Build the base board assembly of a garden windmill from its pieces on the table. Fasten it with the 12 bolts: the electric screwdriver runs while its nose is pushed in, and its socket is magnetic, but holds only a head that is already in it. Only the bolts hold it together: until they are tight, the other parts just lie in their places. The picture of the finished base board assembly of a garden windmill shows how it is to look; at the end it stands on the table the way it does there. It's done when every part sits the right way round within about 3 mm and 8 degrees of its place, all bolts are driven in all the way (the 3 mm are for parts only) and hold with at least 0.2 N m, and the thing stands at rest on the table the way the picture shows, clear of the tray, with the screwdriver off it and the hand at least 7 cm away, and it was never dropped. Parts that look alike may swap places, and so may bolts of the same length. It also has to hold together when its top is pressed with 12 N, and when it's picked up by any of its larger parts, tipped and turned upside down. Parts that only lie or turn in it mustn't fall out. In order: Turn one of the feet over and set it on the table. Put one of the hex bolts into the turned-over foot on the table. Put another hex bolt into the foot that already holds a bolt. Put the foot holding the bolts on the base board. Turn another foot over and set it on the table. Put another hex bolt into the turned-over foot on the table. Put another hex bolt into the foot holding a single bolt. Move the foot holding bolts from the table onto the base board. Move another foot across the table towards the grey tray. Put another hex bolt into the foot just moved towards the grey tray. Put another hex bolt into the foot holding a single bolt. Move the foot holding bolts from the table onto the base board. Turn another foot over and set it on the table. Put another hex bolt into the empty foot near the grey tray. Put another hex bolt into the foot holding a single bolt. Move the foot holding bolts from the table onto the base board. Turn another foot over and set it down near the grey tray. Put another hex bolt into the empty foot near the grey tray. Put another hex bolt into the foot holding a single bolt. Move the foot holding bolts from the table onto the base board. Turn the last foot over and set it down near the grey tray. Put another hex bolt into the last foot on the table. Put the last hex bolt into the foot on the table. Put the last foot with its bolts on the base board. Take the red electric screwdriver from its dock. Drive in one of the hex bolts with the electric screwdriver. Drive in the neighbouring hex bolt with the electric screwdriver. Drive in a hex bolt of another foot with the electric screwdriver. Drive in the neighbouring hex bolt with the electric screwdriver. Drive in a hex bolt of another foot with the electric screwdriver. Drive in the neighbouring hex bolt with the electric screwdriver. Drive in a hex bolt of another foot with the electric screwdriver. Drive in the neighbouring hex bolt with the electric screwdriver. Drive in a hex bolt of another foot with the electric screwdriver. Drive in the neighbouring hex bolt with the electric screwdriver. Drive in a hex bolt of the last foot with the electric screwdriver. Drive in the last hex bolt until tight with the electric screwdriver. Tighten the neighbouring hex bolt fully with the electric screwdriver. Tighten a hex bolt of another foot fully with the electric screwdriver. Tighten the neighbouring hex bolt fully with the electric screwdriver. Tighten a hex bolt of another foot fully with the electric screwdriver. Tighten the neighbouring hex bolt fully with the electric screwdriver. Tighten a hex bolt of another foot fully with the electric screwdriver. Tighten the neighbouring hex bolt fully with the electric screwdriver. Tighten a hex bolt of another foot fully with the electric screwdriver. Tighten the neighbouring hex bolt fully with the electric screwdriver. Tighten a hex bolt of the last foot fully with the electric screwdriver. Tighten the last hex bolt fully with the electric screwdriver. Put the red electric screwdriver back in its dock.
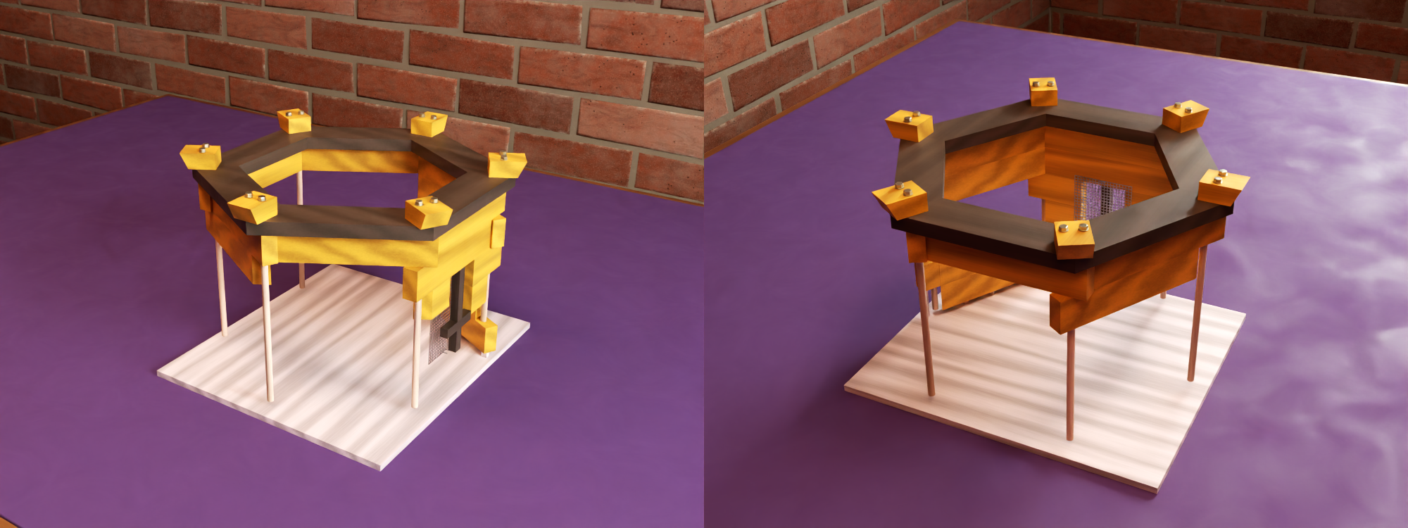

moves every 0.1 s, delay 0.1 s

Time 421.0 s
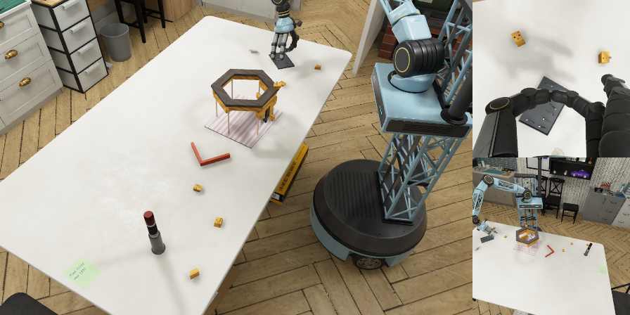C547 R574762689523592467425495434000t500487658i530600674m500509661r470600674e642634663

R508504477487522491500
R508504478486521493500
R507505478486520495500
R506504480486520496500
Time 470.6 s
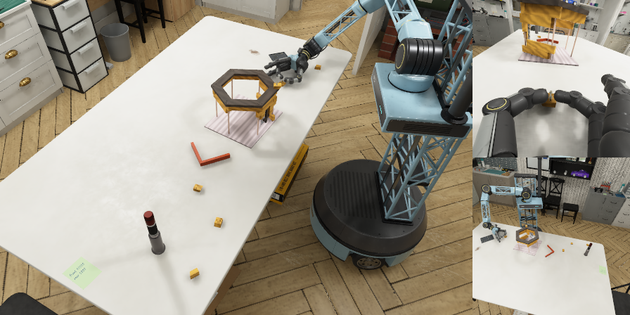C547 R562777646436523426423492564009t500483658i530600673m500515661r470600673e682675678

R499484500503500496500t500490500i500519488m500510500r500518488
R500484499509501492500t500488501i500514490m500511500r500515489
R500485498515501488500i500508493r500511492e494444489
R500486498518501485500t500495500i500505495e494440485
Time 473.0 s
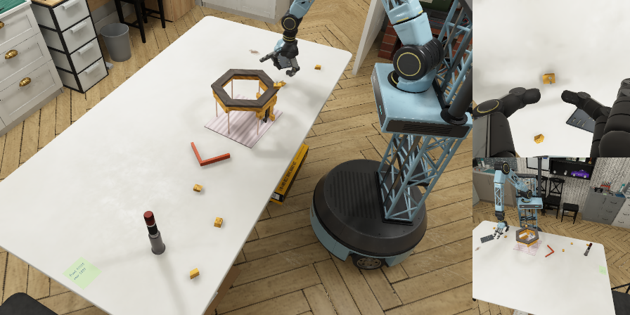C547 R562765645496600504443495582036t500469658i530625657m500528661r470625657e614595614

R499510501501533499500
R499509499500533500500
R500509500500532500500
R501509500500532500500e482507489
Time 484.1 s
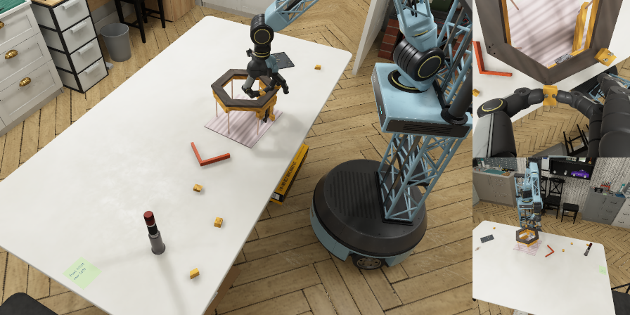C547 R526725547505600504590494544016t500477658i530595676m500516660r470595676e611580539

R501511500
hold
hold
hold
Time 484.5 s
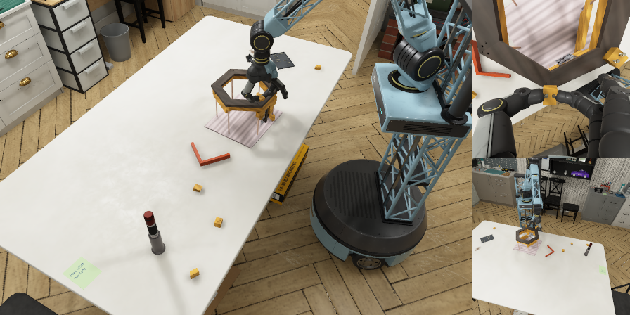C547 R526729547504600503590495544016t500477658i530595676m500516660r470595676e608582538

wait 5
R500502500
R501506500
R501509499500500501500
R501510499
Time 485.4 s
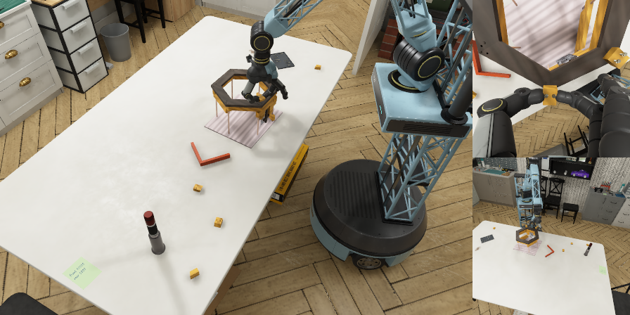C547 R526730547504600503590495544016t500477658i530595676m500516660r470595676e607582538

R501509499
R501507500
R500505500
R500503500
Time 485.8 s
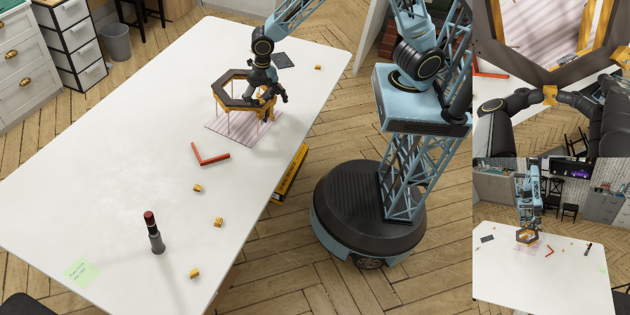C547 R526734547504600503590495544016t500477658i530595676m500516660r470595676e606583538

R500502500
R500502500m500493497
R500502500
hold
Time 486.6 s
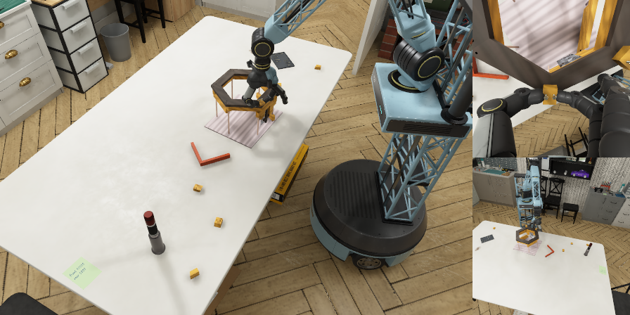C547 R526736547503600503590496544016t500477658i530595676m500516660r470595676e605584537

hold
hold
hold
Rt500503499m500496498
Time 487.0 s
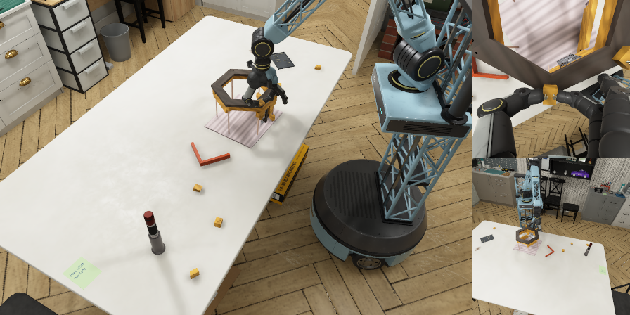C547 R526736547503600503590496544016t500477658i530595676m500516660r470595676e605584537

Rt500501500m500499500
Rt500499500m500501500
hold
Rt500498500i500502499m500502500r500502499
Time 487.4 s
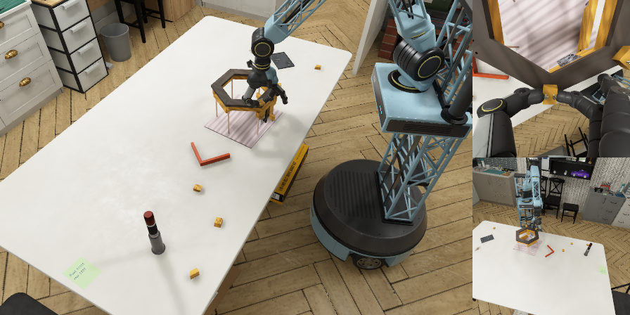C547 R526736547503600503590496544016t500477658i530595676m500516661r470595676e605584537

Rt500497500i500509496m500505500r500509496
Rt500494500i500517491m500508500r500519490
Rt500493500i500518489m500509499r500519489
Rt500496500i500514491m500507500r500518487
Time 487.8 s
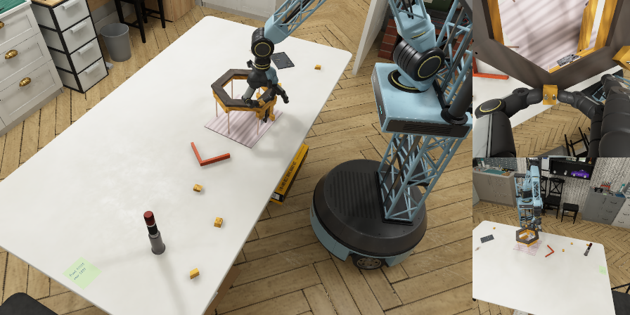C547 R526736547503600503590496544024t500474658i530603673m500521661r470604672e605584537

Rt500499500i500512491m500504500r500511491
Ri500510492r500509492
Ri500507494r500508493
Rr500505496
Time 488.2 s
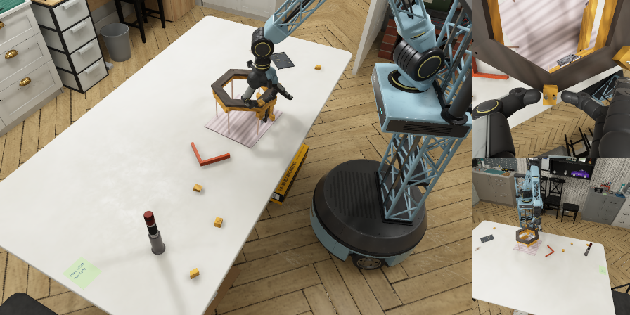C547 R526736547503600503590496544034t500470657i530620661m500527660r470619662e605584537

Ri500502498r500505496
hold
hold
hold
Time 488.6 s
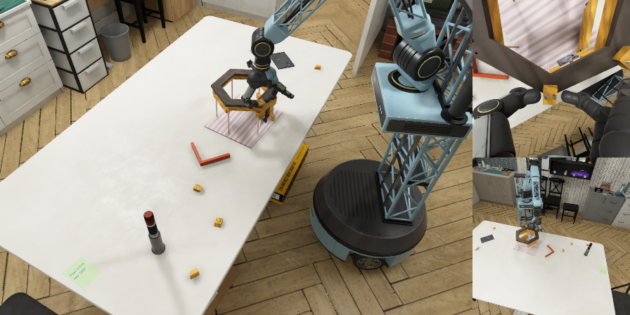C547 R526736547503600503590496544034t500470658i530624658m500528660r470623658e605584537

Rr500502498
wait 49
R500497500t500499500m500501500
R500490500
R499481499
R498471498
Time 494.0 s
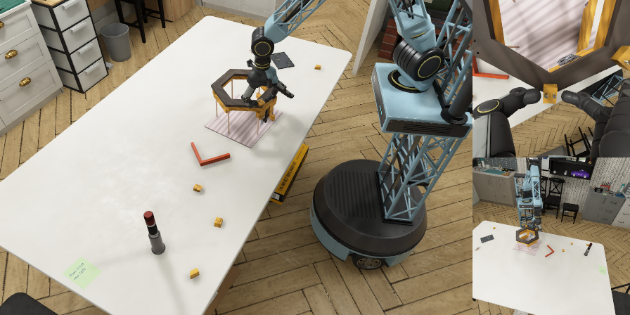C547 R526734547503600503590495544035t500470658i530624657m500528660r470623659e606583538

R492467492500498500500
R481469481500497500500
R471479471500496499500
R466492465500495499500
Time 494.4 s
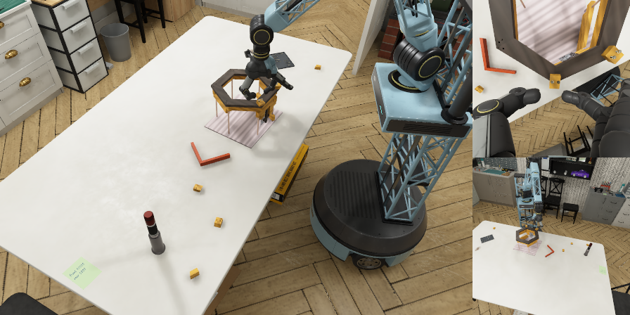C547 R521720541503600503589496546036t500469658i530624657m500528660r470623659e610581536

R464503464500495500500
R464511463500494500500
R463514463500494500500
R465516463499494500500
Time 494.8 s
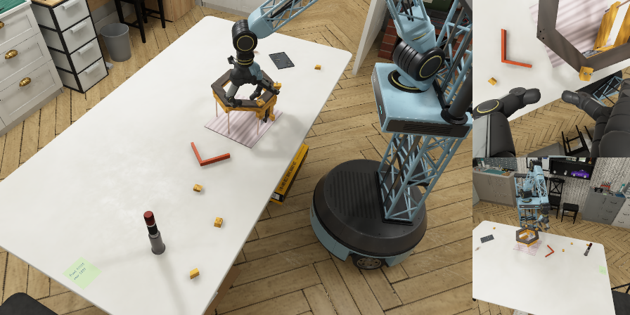C547 R508721528504600504585495552036t500469658i530624657m500528660r470623659e601588530

R466516464499494501500e472527488
R466516464499494501500
R465518465499494501500
R467521465499494500500
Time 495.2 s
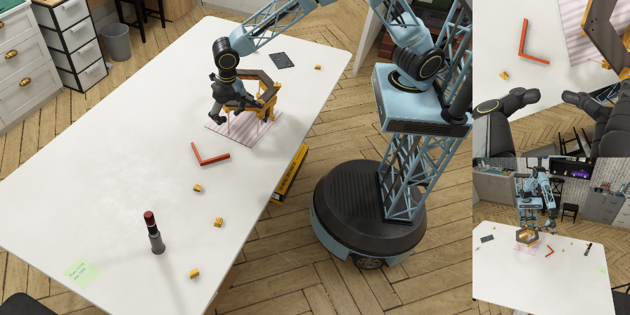C547 R493727513504600504580494560036t500469658i530624657m500528660r470623659e589600524

R469525467499495501500
R472530468499495501500
R478534473499496501500
R485536482500497501500
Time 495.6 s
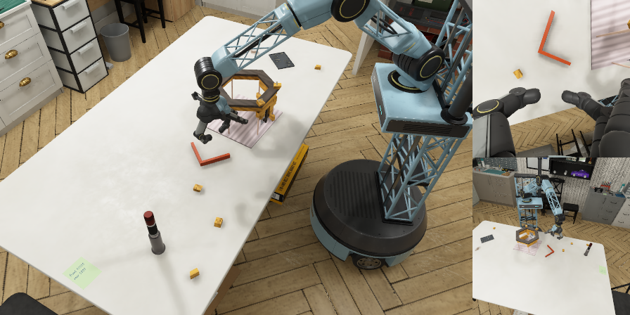C547 R479737499504600504575494566036t500469658i530624657m500528660r470623659e577616517

R492532492500498501500
R497524498
R499515501499499501500
R500507501
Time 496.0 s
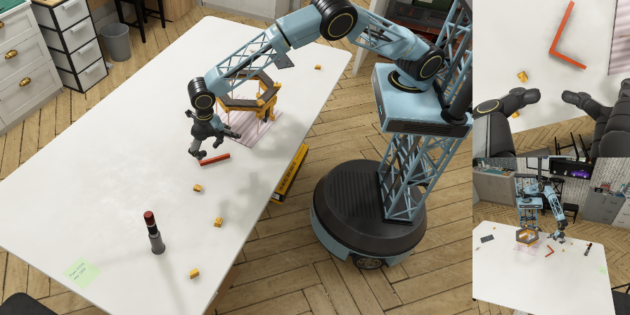C547 R475751494504600504573494568036t500469658i530624657m500528660r470623659e571627514

hold
hold
hold
hold
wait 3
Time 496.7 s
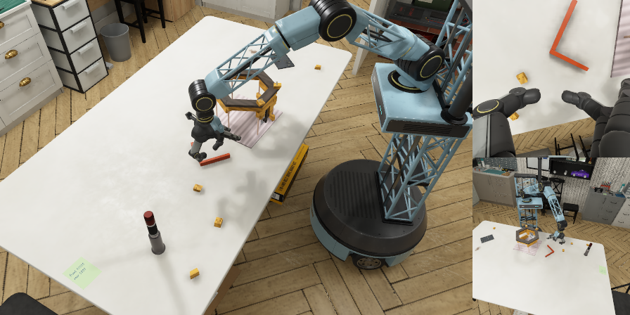C547 R475752494504600504572495569036t500469658i530624657m500528660r470623659e571627514

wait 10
R500499500
R500494499
R499488498
R496488494500495500500
R494493491500488500500
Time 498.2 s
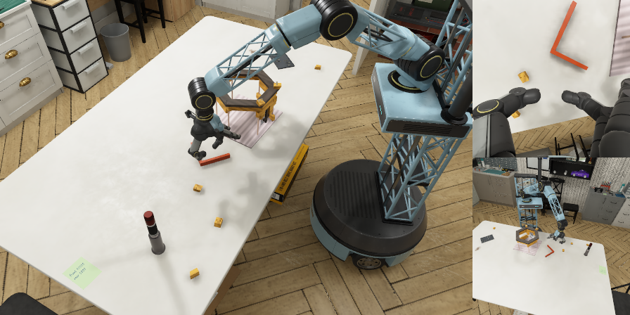C547 R474749493503600503572495569036t500469658i530624657m500528660r470623659e571626514

R492500489500480500500
R492503488500473500500
R493504489500469500500
R494505490500467500500
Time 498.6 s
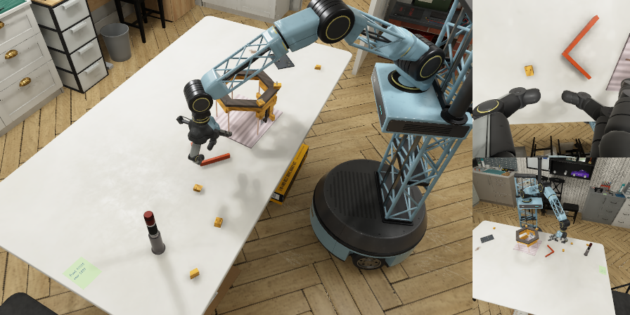C547 R471749489502600505546495589036t500469658i530624657m500528660r470623659e570629514

R494505491500467500500e493507507
R494505491500468500500
R495505492499469500500
R496506492499468500500
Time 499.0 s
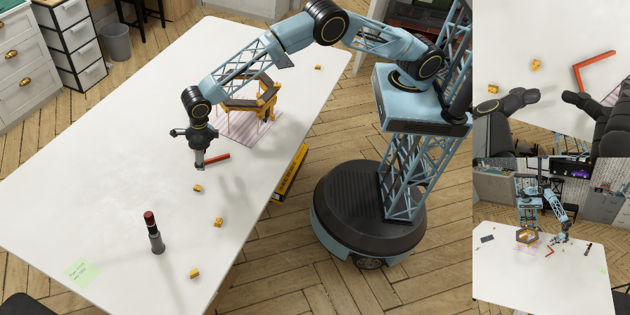C547 R468751485500600506500494600036t500469658i530624657m500528660r470623659e567632516

R497505493500468501500
R497505493500468501500
R497505493499468500500
R496506495499468500500
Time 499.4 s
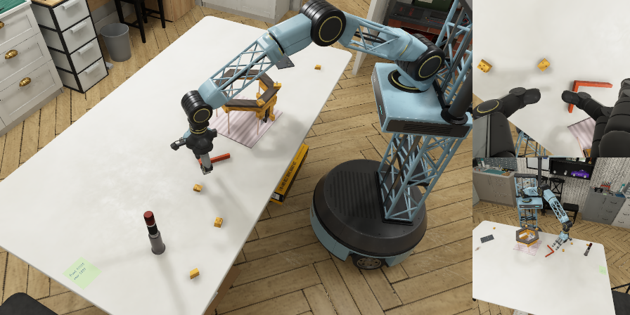C547 R467753482497600505454494588036t500469658i530624657m500528660r470623659e565634518

R496507495500468500500
R497506494500468500500
R497507494500468500500
R496507496499468500500
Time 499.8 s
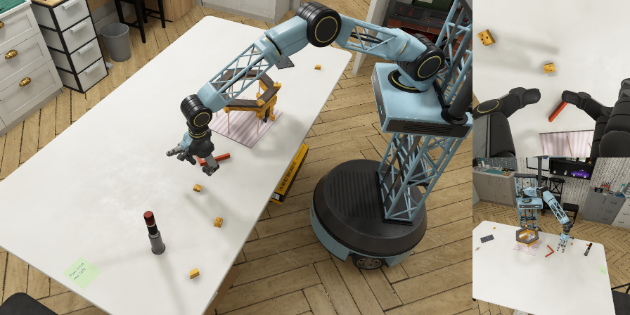C547 R465756479496600503418495557036t500469658i530624657m500528660r470623659e563637521

R497507496499468500500e493508513
R497508496500468500500
R497509497500468500500
R498509496500468500500
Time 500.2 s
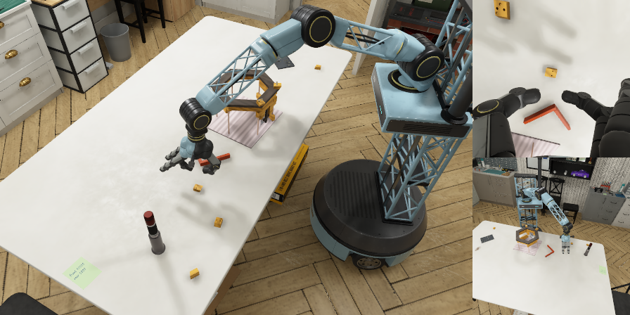C547 R464760478495600501401495513036t500469658i530624657m500528660r470623659e560641525

R498509497499468500500
R498509497499468500500
R498510497500468500500
R499510498500468500500
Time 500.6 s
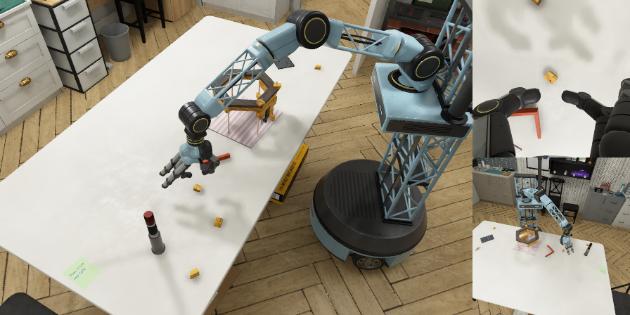C547 R463763476495600498406495466036t500469658i530624657m500528660r470623659e557645529

R499512498500468500500
R498511499499468501500e493515512
R499512499499468500500
R499513500500469500500
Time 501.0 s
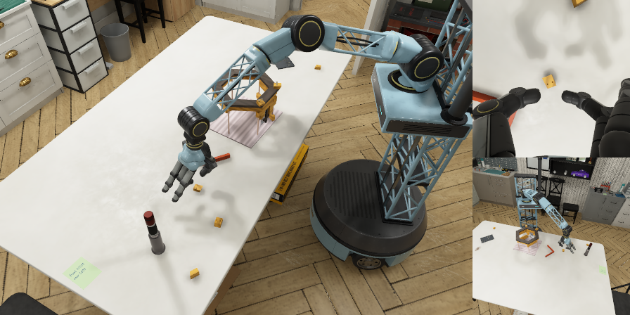C547 R462769475497600496436495423036t500469658i530624657m500528660r470623659e554653534

R499513499500473500500
R500514500500478500500
R500513501500487500500
R501513501500495500500
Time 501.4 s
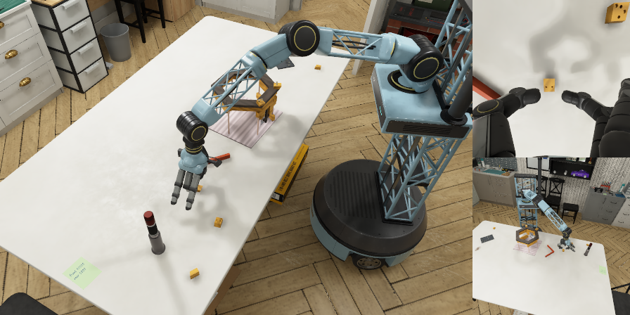C547 R462774475498600495463495407036t500469658i530624657m500528660r470623659e552658535

R501509499
hold
hold
hold
hold
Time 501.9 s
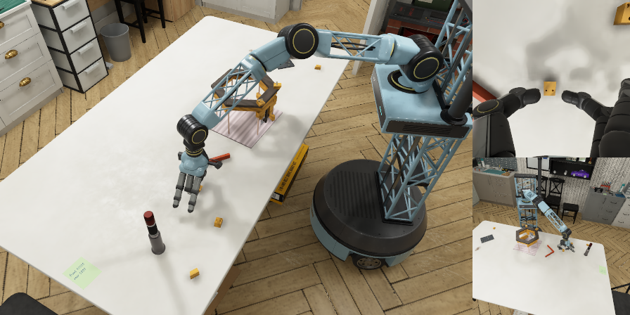C547 R462777475498600495465495407036t500469658i530624657m500528660r470623659e552660535

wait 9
R500501500
R500505500
R500509500
R500510500
R500509500
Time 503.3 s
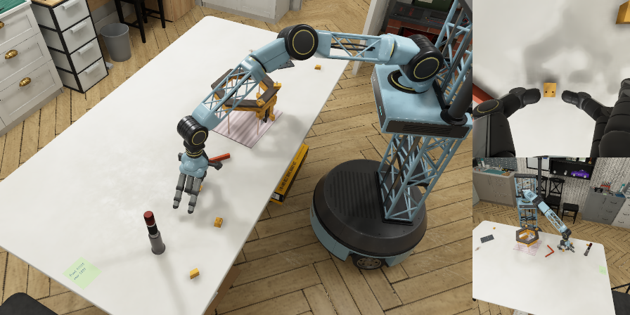C547 R462779475499600495465495407036t500469658i530624657m500528660r470623659e552661535

R500507500
R499506500
R499504500
R500504501
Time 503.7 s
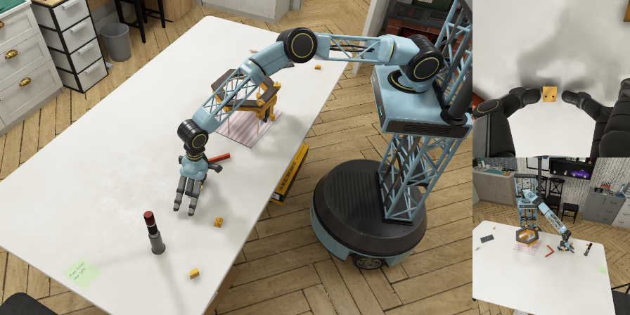C547 R462782475499600495465495407036t500469658i530624657m500528660r470623659e551664534

R500503501
R500503501
hold
hold
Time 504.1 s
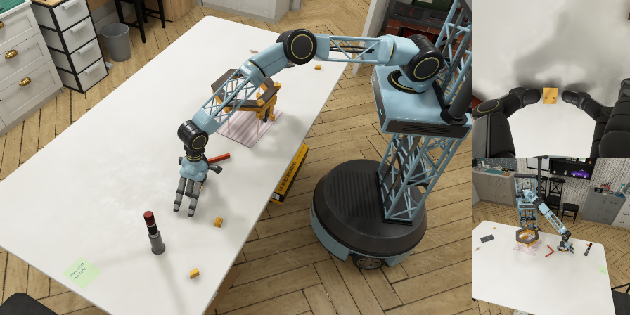C547 R462784475499600496465495407035t500470657i530624657m500528660r470623659e551665534

hold
Rt500499501
Rt500500501m500499500r500502498
Rt500504501m500496500
Rt500505501m500495500
Rm500495500
Rt500503500m500495500
Rt500502500m500495500
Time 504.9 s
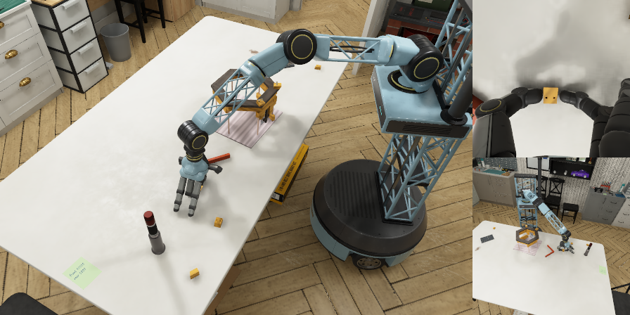C547 R462784475499600496465495407027t500473658i530624657m500524660r470622659e551665534

Rt500503500m500495500
Rt500503500m500495500
Rt500499500m500499499
Rt500500499i500497503m500497498r500501499
Ri500494505r500498501
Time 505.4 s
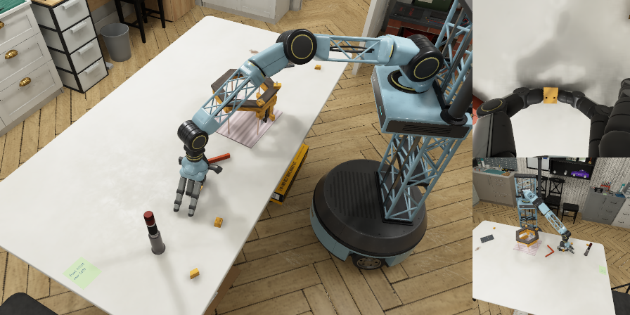C547 R462784475498600496465495407021t500475658i530624657m500519661r470622660e551665534

Rt500502500i500493506m500496499r500497502
Rr500498502
Ri500495504m500497499
Rr500502498
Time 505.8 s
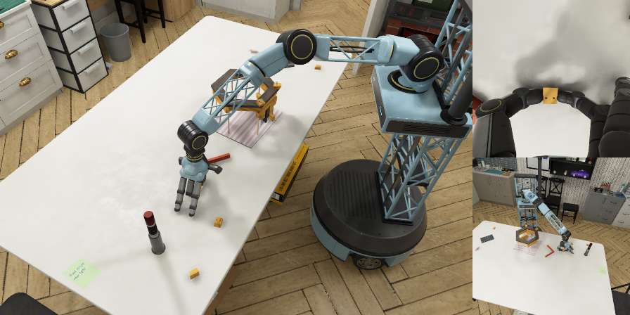C547 R462784475499600495465495406020t500475657i530618663m500519660r470615665e551665534

Rt500501500
R500501500i500498501r500501499
hold
Ri500498501
Ri500497502
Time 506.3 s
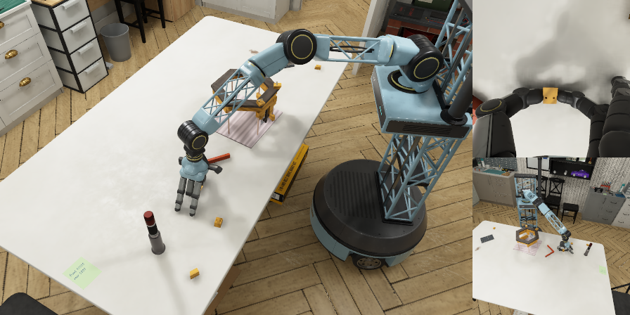C547 R462784475498600495465495407020t500475657i530612667m500519660r470613666e551665534

hold
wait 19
R500496500
R500488500
R499476501500502500500
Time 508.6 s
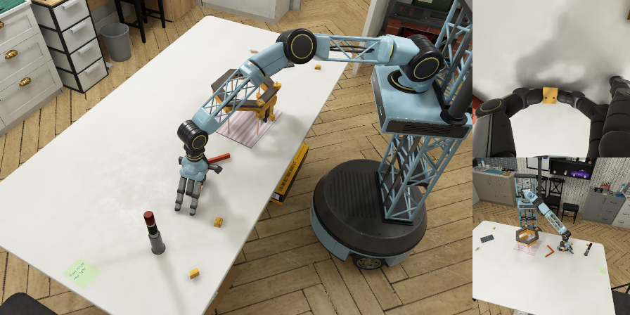C547 R462783475499600495465495407021t500475657i530611667m500519660r470613667e551664534

R499464501500505500500
R500455502500508500500e506470507
R503448504500510500500
R505446509500512500500
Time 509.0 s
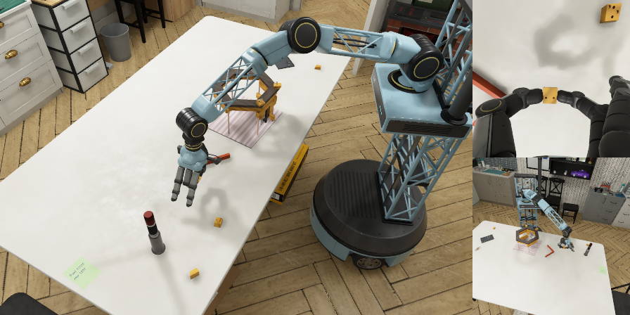C547 R462767475498600495457495410021t500475658i530611668m500519660r470613667e553655536

R509448513500513500500
R514453521500514499500
R518457530500514499500
R522466537500515499500
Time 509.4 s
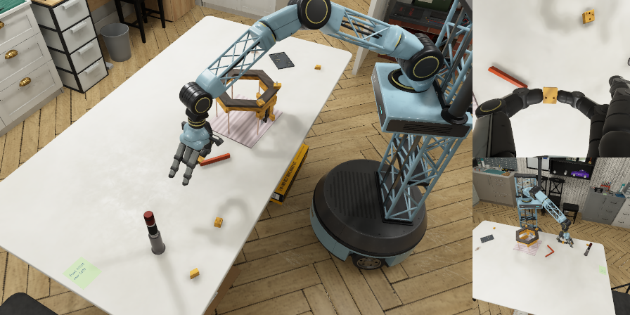C547 R466746482496600496440494420021t500475658i530611668m500519660r470613667e559636541

R524474542500516499500e523458529
R527482545500518499500
R528487546500518499500
R528490545500518499500
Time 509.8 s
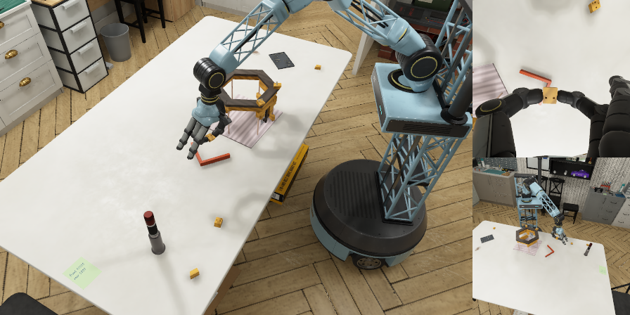C547 R477736500495600496423494437021t500475658i530611668m500519660r470613667e569618552

R526490545500519499500
R526490546500520499500
R526490547501520499500
R527490548501520499500e526475517
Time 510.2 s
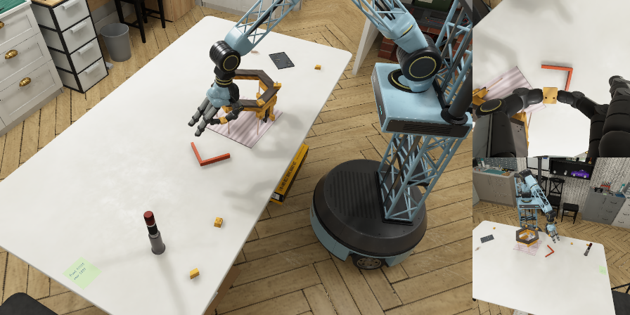C547 R488732519494600498408494461021t500475658i530611668m500519660r470613667e580603560

R527489548500521499500
R527489548500522499500
R525489547500522499500
R525490546500522499500
